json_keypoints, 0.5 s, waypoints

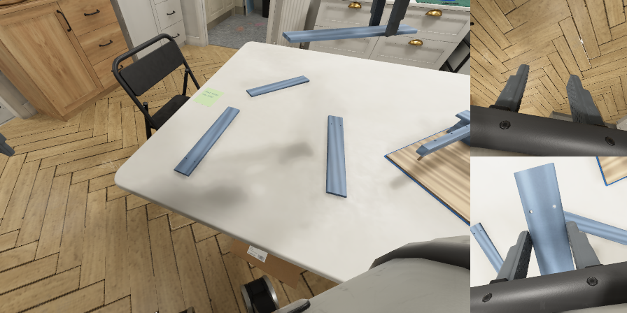R 473 -498 264, -3 -26 -97, -99 14 -1, 43. L 413 256 180, 16 20 -97, -78 62 0, 47. Base. Head -20 49. Camera 113 -27 404, 62 -22 -76, -34 -94 0
{"right": {"points": [476.5, -466.8, 379.8, 504.4, -502.1, 264.1, 441.8, -493.3, 263.7]}, "left": {"points": [393.7, 232.4, 295.7, 386.2, 277.4, 179.8, 438.8, 235.5, 179.6]}, "base": [0.0, 0.0, 0.000], "head": [-0.348, 0.857]}

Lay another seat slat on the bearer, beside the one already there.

{"right": {"points": [477.8, -465.4, 380.1, 499.4, -499.7, 264.4, 449.7, -493.0, 264.0]}, "left": {"points": [392.1, 233.7, 295.7, 384.8, 278.6, 179.7, 437.5, 236.9, 179.7]}, "base": [0.0, 0.0, -0.313]}
